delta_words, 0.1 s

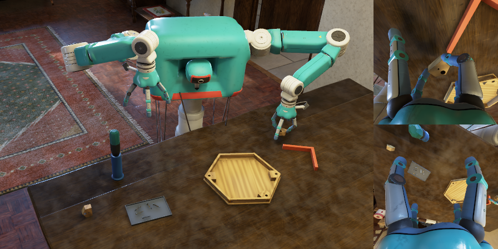R -106 746 1164, 0 100 0, 99 0 16, 126, tips 0 -73 123, 72 0 123, 0 72 123, -72 0 123. L 454 1023 1420, 0 100 1, 85 1 -52, 34, tips 0 23 123, 81 0 120, 0 -24 123, -78 0 121. Base. Camera 1104, 2 58 81, 100 -4 0

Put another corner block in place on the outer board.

R right 0 tipaway 0t500500500m500500500r500500500 L left 43 down 1 near 27 cw 19 close 15t500483492i504500497m500524488r502500501 B500500500
